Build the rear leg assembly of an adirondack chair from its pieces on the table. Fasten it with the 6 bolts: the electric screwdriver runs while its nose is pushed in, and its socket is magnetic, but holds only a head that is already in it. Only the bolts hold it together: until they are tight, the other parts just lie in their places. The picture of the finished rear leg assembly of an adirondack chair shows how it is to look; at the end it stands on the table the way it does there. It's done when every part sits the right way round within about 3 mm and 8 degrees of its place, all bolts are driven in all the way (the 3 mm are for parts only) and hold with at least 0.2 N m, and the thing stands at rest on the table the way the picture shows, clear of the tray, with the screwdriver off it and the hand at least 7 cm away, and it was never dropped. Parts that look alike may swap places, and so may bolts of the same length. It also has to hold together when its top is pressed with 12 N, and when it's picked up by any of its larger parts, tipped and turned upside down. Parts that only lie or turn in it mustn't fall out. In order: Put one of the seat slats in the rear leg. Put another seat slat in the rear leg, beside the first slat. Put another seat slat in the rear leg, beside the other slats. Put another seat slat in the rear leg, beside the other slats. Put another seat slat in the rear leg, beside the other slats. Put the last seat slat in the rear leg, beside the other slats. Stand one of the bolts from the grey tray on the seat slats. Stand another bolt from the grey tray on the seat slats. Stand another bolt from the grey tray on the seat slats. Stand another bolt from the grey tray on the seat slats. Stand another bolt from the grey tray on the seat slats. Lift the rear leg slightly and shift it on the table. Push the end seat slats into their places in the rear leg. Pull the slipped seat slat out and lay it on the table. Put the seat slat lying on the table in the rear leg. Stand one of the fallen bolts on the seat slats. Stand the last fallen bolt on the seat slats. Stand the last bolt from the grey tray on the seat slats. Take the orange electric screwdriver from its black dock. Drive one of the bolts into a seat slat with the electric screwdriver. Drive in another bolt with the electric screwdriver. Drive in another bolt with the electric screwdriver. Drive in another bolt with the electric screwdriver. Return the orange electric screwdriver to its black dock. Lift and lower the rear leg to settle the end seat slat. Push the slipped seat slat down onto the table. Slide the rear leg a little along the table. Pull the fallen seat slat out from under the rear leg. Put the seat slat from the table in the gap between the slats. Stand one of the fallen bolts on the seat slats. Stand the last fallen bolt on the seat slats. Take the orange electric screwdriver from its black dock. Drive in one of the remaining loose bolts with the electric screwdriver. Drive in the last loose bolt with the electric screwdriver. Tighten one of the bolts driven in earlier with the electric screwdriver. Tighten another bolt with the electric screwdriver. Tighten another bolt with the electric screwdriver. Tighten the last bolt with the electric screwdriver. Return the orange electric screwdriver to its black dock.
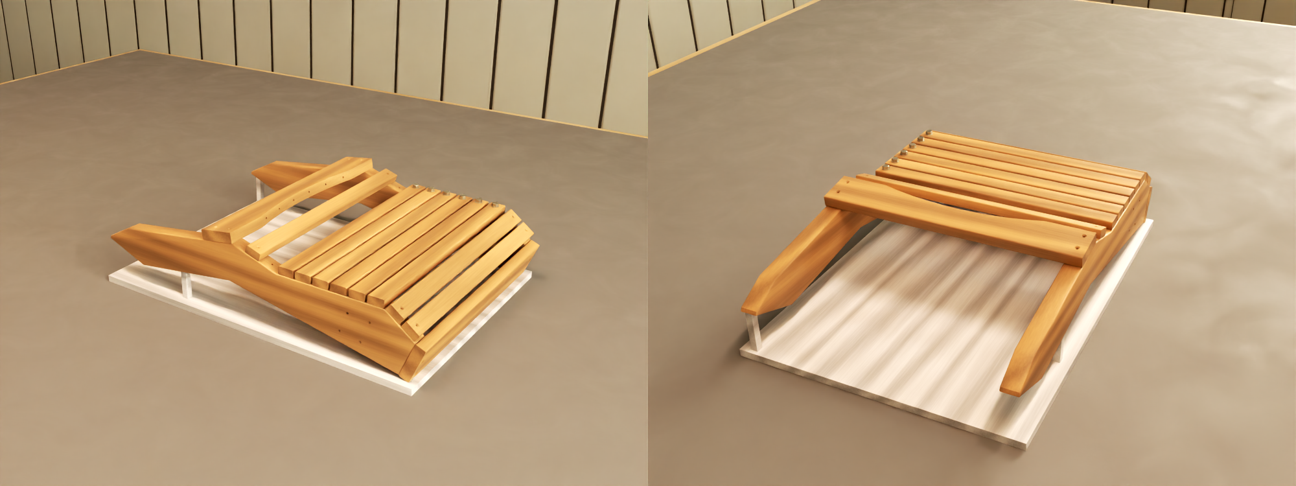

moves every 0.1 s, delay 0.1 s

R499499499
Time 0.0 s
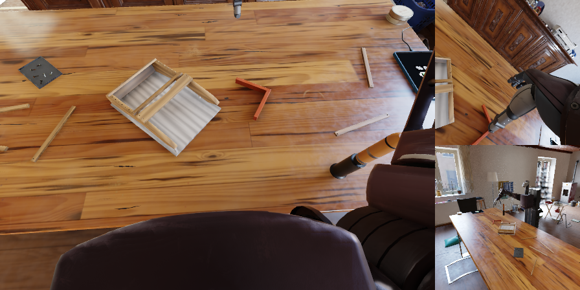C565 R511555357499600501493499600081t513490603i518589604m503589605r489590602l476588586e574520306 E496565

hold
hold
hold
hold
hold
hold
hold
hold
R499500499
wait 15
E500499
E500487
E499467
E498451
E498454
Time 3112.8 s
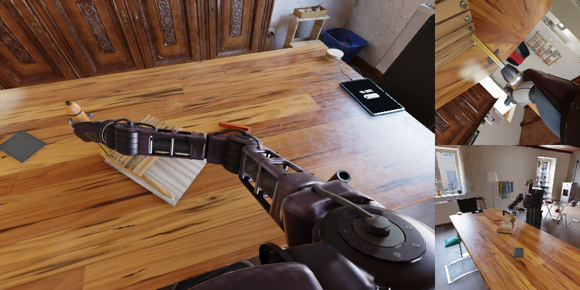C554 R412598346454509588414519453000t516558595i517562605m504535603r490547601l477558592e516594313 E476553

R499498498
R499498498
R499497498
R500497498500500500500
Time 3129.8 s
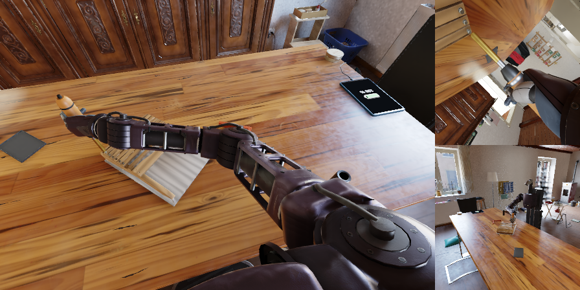C554 R409595348453508588414520453000t516558595i518562605m504535603r490547601l477559592e513590314 E476553

R500502499t504524478
hold
R499501499
R499501499
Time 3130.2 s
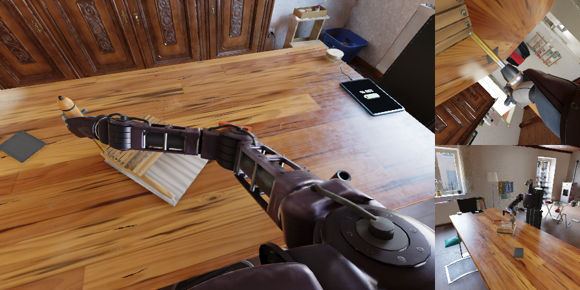C554 R409596348453508588414520453000t516559595i518562605m504535603r490547601l477559592e513591313 E476553

R500501499
R500501498
hold
R500500498
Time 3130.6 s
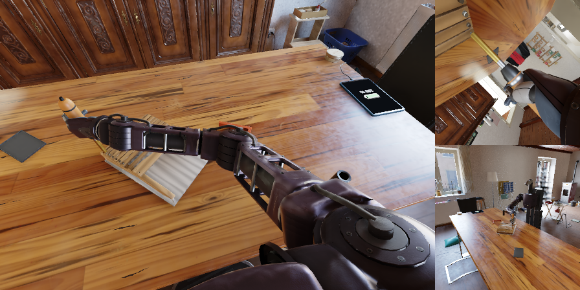C554 R408597348453508588414520453000t516559595i518562605m504535603r490547601l477559592e513591313 E476553

R500500499
hold
hold
hold
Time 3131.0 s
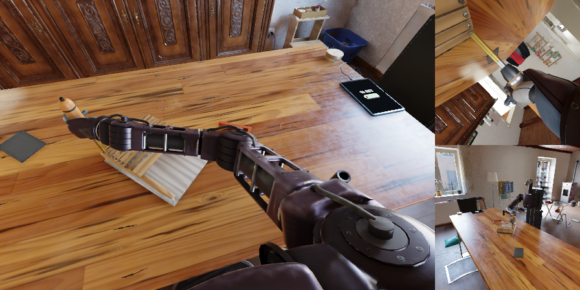C554 R408597348453509588414520453000t516559595i518562605m504535603r490547601l477559592e513591313 E476553

hold
R500499498t504524479
R500501498
R500503498
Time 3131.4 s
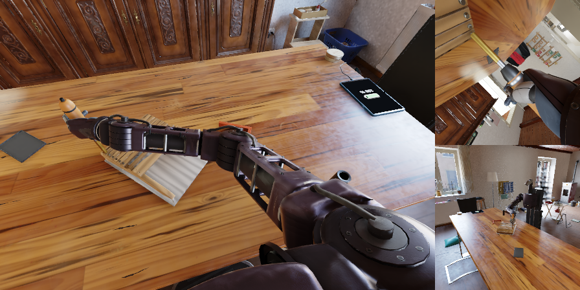C554 R408597348453508588414520453000t516559595i518562605m504535603r490547601l477559592e513591313 E476553

R500506499
hold
R500505499t504525478
hold
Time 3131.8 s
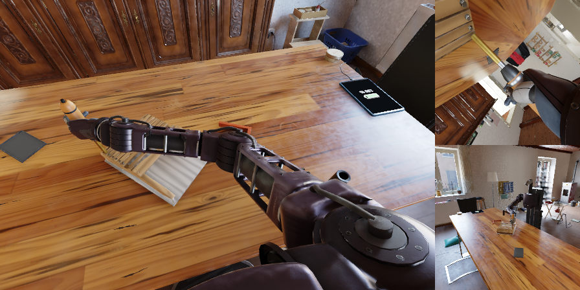C554 R408598348453508588414520452000t516558595i518562605m504535603r490547601l477559592e512592313 E476553

R500505499
hold
Rl501500500
R500505499
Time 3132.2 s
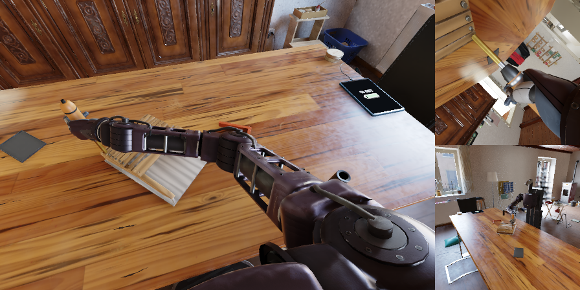C554 R408598348453509588414520452000t516558595i518562605m504535603r490547601l477559592e512592313 E476553

hold
hold
hold
R500505499500501500500
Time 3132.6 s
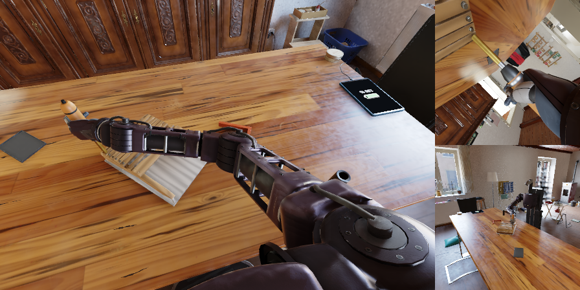C554 R408598348453509588414520452000t516558595i518562605m504535603r490547601l478559592e513592313 E476553

hold
R500505499t504525477
hold
R500506499
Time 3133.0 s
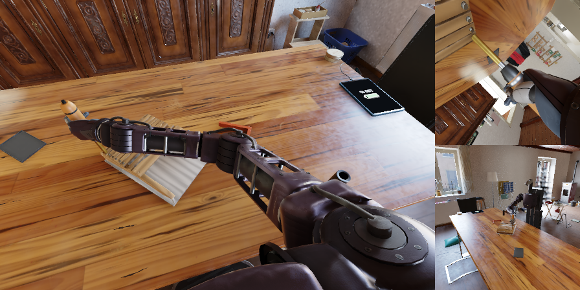C554 R408598348453509588414519453000t516558595i518562605m504535603r490547601l478559592e512593312 E476553

Rt504524478
hold
hold
hold
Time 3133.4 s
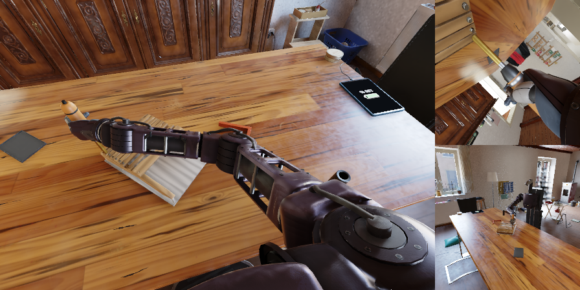C554 R408599348453509588414519453000t516559595i518562605m504535603r490547601l477559592e512593312 E476553

Rl499500500
R500506499
R499500499500500500500
R499499499l501499500
